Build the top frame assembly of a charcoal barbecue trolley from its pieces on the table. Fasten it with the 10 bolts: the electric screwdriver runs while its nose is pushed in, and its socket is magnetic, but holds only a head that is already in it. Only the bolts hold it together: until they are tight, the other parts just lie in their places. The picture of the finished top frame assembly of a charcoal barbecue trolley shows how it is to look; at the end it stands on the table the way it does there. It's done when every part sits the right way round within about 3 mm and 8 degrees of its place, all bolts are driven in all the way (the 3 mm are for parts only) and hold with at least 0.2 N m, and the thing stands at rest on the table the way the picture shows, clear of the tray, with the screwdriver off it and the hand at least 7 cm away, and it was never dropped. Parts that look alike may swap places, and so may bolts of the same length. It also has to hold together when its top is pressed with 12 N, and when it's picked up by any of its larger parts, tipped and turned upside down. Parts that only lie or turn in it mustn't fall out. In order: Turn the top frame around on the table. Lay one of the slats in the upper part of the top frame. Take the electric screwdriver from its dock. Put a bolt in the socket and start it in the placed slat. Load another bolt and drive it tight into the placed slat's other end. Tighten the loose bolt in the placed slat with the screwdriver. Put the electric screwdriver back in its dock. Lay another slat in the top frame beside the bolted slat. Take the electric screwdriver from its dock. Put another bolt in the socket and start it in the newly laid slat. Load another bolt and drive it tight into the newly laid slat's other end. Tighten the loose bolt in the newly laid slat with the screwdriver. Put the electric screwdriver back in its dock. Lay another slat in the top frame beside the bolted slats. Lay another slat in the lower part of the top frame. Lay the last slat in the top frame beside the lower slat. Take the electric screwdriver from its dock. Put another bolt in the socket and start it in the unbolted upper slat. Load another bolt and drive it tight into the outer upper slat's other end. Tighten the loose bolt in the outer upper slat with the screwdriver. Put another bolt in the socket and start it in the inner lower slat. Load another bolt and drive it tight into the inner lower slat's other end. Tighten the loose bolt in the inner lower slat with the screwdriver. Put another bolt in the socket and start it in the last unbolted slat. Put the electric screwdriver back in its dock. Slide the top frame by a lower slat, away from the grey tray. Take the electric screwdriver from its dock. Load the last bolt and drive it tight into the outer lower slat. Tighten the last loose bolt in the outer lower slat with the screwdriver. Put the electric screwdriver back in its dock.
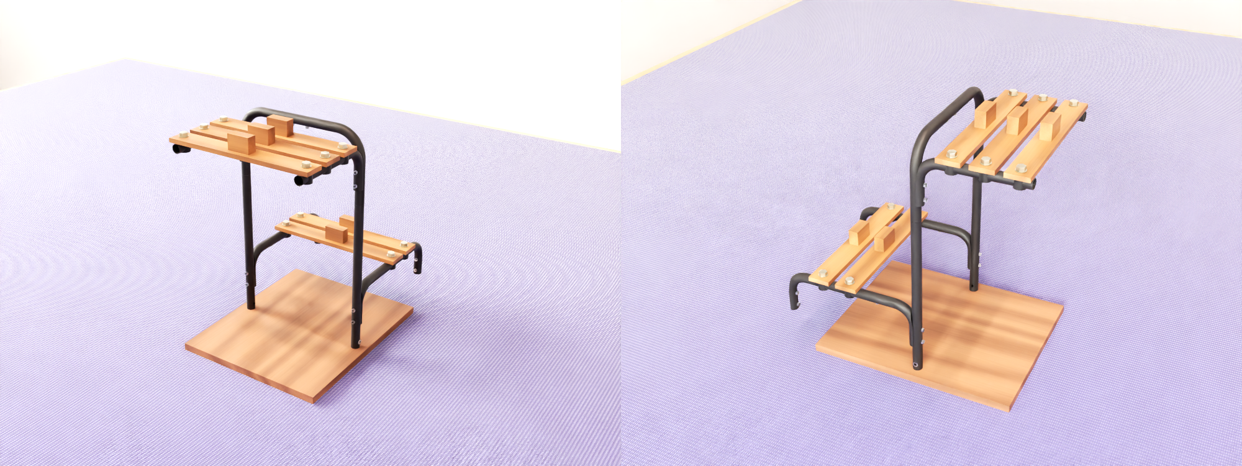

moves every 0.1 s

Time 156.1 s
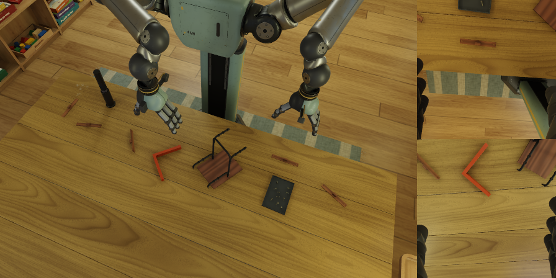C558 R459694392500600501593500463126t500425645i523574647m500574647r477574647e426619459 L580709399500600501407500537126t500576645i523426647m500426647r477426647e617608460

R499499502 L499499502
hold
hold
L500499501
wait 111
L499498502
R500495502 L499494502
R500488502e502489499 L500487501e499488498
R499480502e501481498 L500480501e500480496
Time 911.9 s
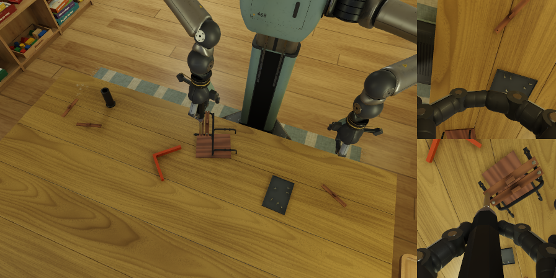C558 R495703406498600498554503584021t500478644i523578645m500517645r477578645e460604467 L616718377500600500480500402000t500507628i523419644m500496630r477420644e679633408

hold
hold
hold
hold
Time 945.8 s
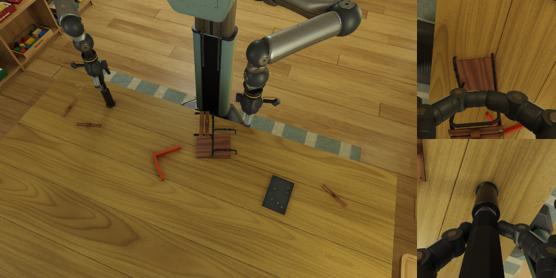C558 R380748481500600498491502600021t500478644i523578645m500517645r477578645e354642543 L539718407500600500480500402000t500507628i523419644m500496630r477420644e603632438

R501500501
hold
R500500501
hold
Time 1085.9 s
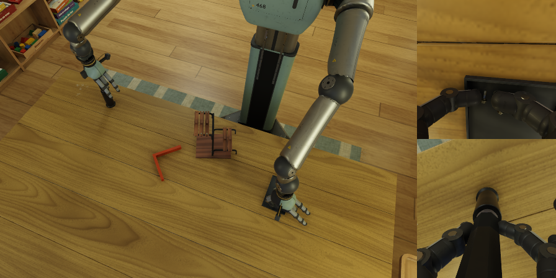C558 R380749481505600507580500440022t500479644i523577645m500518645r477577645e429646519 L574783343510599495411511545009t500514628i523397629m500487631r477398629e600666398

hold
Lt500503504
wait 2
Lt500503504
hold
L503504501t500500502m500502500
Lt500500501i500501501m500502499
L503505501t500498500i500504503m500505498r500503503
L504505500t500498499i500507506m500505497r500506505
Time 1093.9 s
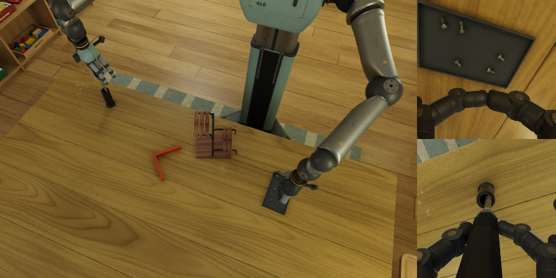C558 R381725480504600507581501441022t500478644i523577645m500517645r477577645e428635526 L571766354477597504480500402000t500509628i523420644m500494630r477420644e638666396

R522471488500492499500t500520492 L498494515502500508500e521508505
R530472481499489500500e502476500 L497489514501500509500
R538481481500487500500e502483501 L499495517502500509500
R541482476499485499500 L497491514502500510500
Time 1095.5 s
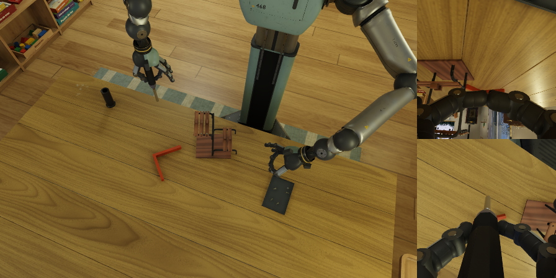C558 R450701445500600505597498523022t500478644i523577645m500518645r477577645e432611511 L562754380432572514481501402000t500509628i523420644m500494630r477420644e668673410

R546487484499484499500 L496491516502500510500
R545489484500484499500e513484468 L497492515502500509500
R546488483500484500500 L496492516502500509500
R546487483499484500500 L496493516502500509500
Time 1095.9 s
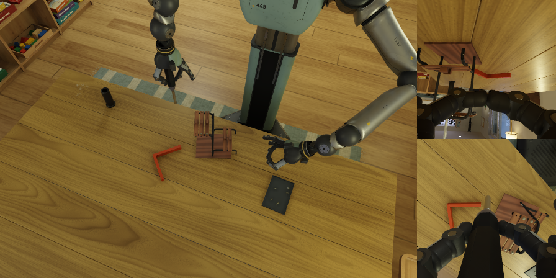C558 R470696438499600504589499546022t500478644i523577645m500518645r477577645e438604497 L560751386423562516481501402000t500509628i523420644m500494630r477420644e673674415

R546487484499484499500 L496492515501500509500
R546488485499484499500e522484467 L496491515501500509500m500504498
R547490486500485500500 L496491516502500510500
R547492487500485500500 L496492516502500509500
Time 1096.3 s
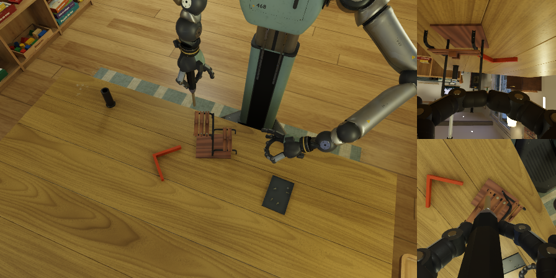C558 R490692431498600504576499565022t500478644i523577645m500518645r477577645e447597483 L558747392416551517480500402000t500509628i523420644m500495630r477420644e676675419

R549495489499484499500 L495492515502500509500
R548495492499484500500e528491471 L495492515502500509500
R548495493499484500500 L495493517502500509500
R548495493500484500500 L495493517502500509500
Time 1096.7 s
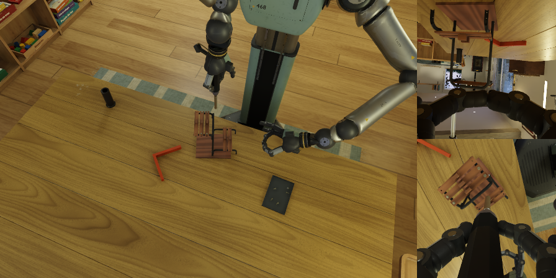C558 R511690426497600502558500582022t500478644i523577645m500518645r477577645e459593470 L555744399410539518480501402000t500509628i523420644m500495630r477420644e679678422

R547495494500485500500 L495493516501500509500
R548496493500485500500e536493474 L494493516501500509500
R549497492499484500500 L494492516502500509500
R547498494499485500500 L495492516502500509500
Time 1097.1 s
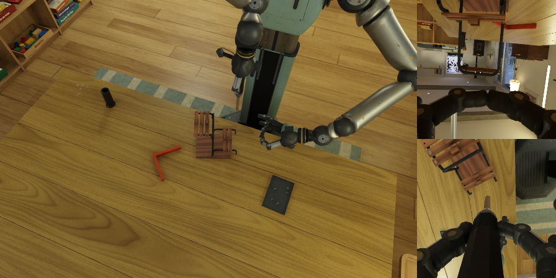C558 R532689423496600502537500593022t500478644i523577645m500517645r477577645e476591458 L553741405405526519480501402000t500509628i523420644m500495630r477420644e680680425

R541498497500487499500 L495492516502500509500
R531498498500490499500 L494492516502500509500
R523499499500492500500e522497492 L493492517502500509500
R513500500499495500500 L494493516501500509500
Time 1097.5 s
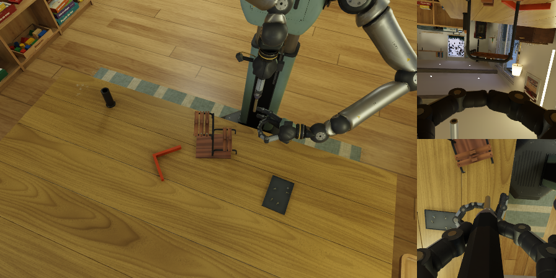C558 R547689421496600502522499598022t500478644i523577645m500517645r477577645e488590452 L551737411403513520480501402000t500509628i523420644m500495630r477420644e680684429

R506500500 L494494515501500508500
L494495513501500507500
R499499500 L494494511501500506500
R499499501 L496496508501500504500t500497498
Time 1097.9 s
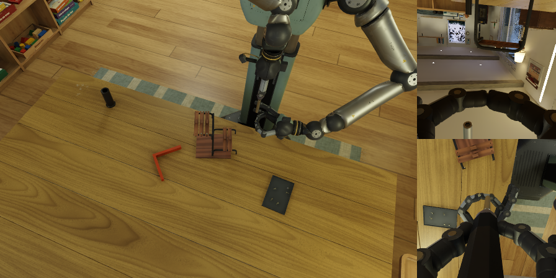C558 R549689420496600501520500598022t500478644i523577645m500517645r477577645e489590452 L548735417402502520480500402000t500509628i523420644m500495630r477420644e679687431

L497497505
L498499503500500501500
L498499502
hold
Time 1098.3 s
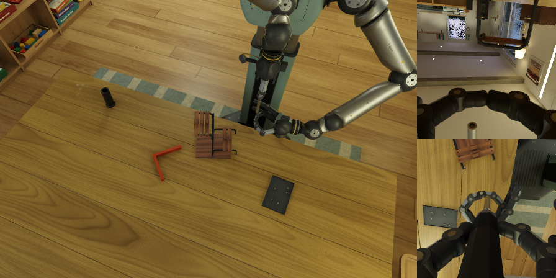C558 R549690420496600501520500598022t500478644i523577645m500517645r477577645e489590452 L547734418402500520480501402000t500509628i523420644m500495630r477420644e678688432

hold
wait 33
R500499501500498500500
R500499501500494500500
R501500502499489500500
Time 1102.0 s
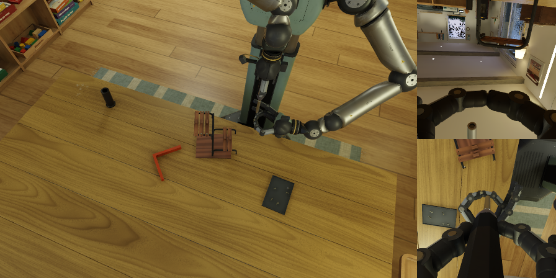C558 R549690420496600501516500599022t500478644i523577645m500517645r477577645e490590452 L547734418402500520480501402000t500509628i523420644m500495630r477420644e678688432

R501500503499483501500
R501500503499481501500
R501499503499484501500
R500499503499489501500
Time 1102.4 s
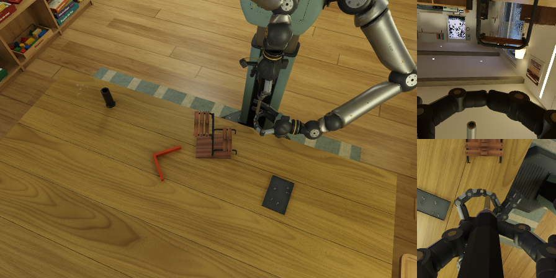C558 R550690421495600498491501600022t500478644i523577645m500517645r477577645e491589452 L547734418402500520480501402000t500509628i523420644m500495630r477420644e678688432

hold
hold
hold
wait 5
Lm500503499
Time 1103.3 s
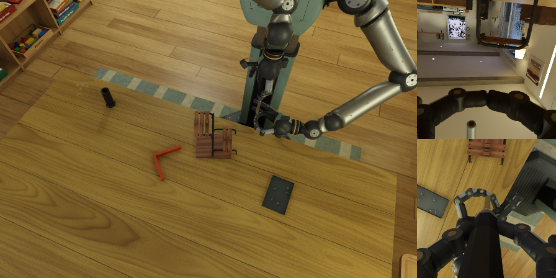C558 R550690421494600497487502599022t500478644i523577645m500517645r477577645e492588452 L547734418402500520480501402000t500509628i523420644m500495630r477420644e678688432

hold
hold
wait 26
R499500501
R497503498
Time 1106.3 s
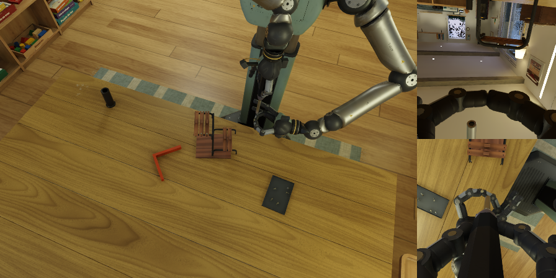C558 R549691421494600497487502599022t500478644i523577645m500517645r477577645e492588452 L547734418402500520480501402000t500509628i523420644m500495630r477420644e678688432

R496507495500501500500
R495510494500502500500
R495510495
R497506497499501500500
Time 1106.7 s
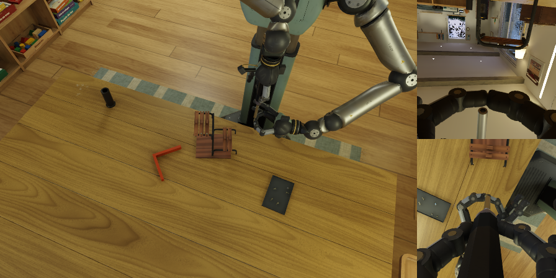C558 R548695418494600498489501599022t500478644i523577645m500517645r477577645e491591450 L547734418402500520480501402000t500509628i523420644m500495630r477420644e678688432

R499503500
R500501502
R500501502 L500499502
R500501502
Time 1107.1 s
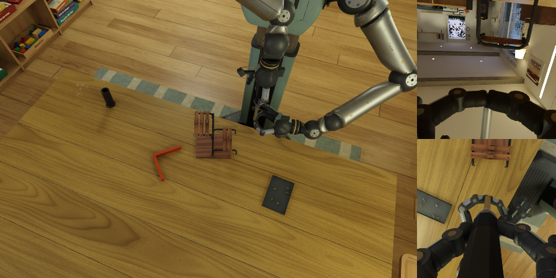C558 R548697417494600497489502599022t500478644i523577645m500517645r477577645e492592450 L547734418402500520480500402000t500509628i523420644m500495630r477420644e678688432

R499501501
R499501501 Li500499499r500499500
R499501502 Li500498499r500498499
R499500502 Lr500499499
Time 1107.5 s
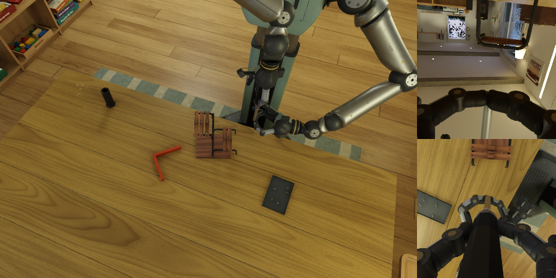C558 R548697417494600497489502599022t500478644i523577645m500517645r477577645e492593449 L547734418402500520480501402000t500509628i523419644m500494630r477419644e678688432

Li500499500
Li500501500r500501500
Li500502501
Lr500501501
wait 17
Lm500504498
R500499502
hold
hold
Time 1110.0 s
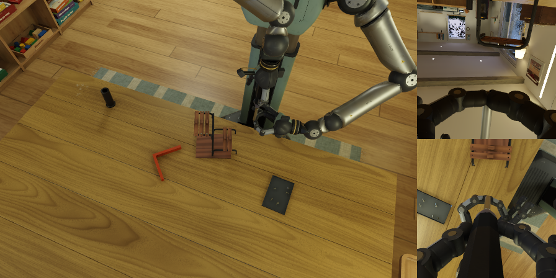C558 R548697417494600497489502599022t500478644i523577645m500517645r477577645e492593449 L547734418402500520480501402000t500509628i523420644m500494630r477420644e678688432

R500500502500495499500e501498501
R499500502500490499500
R499499502500492500500
R500498501
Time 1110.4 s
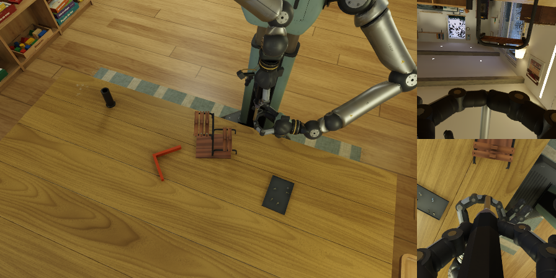C558 R548698417495600497480502598022t500478644i523577645m500517645r477577645e492592450 L547734418402499520480500402000t500509628i523420644m500494630r477420644e678688432

R500498501500504500500
R500498501500510500500
R500498502499513500500
R500499502499514500500
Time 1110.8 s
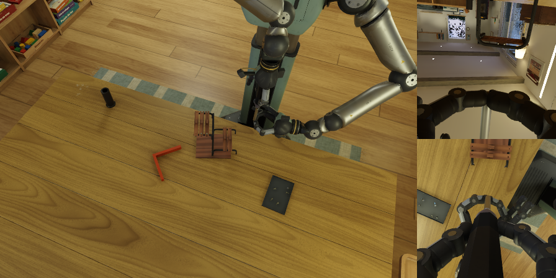C558 R548698417494600498491502600022t500478644i523577645m500517645r477577645e492593449 L547734418402500520480500402000t500509628i523420644m500494630r477420644e678688432

R499498502500510500500
hold
R499498501500496499500
R500498501499490500500
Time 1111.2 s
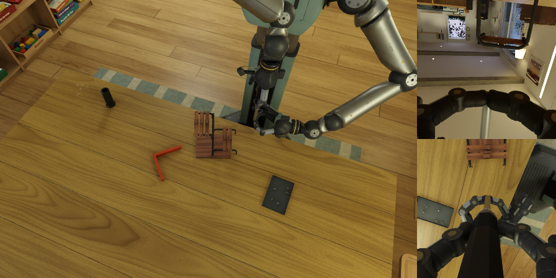C558 R548698417494600498497502600022t500478644i523577645m500517645r477577645e491593449 L547734418402500520480501402000t500509628i523420644m500494630r477420644e678688432

R500498502499491500500
hold
hold
hold
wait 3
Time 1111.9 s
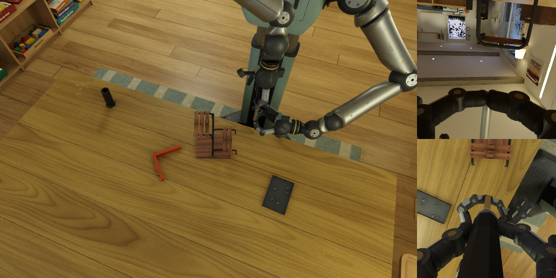C558 R548698417494600497490502599022t500478644i523577645m500517645r477577645e492593449 L547734418402500520480501402000t500509628i523420644m500494630r477420644e678688432

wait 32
R499497501t500520492
R499495501
R499492502
R500488504
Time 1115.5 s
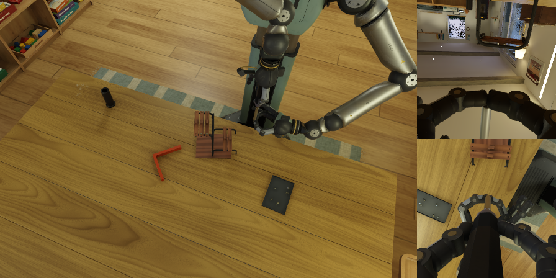C558 R548696417495600497490502599022t500478644i523577645m500517645r477577645e491592450 L547734418402500520480501402000t500508628i523420644m500495630r477420644e678688432

R501484507
R502484509 Lt500497499m500504498
R502486508
R499501500
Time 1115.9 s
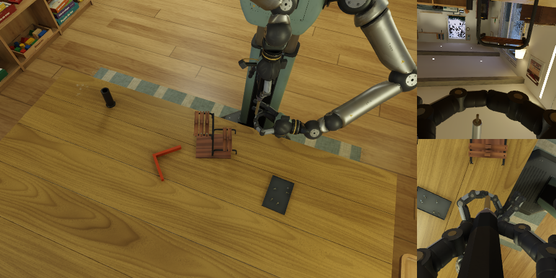C558 R549690420495600497489503599022t500478644i523577645m500517645r477578645e491589452 L547734418402500520480500402000t500508628i523420644m500495630r477420644e678688432

hold
hold
hold
hold
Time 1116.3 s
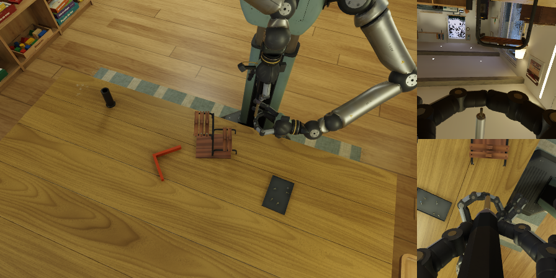C558 R548692419495600497490502599022t500478644i523577645m500517645r477578645e491590451 L547734418402500520480501402000t500508628i523420644m500495630r477420644e678688432

hold
hold
hold
hold
hold
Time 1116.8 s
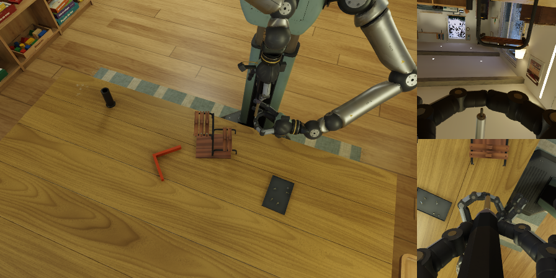C558 R548692419495600497490502599022t500478644i523577645m500517645r477578645e491590451 L547734418402500520480501402000t500508628i523420644m500495630r477420644e678688432

R500496504
R501494505
R501492506
R501491507
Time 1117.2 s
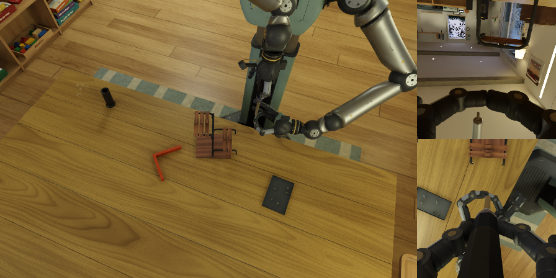C558 R549691420495600497490503599022t500478644i523577645m500517645r477578645e491589452 L547734418402500520480501402000t500508628i523420644m500495630r477420644e678688432

R500493505
hold
hold
hold
